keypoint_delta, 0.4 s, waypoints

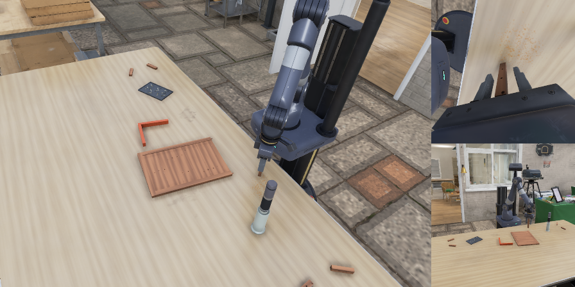R 243 815 788, 0 100 3, -30 2 -95, 46. Base. Camera 1641, 6 68 73, 100 -8 0

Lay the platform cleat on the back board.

R441514517603475471606476470 B500500500
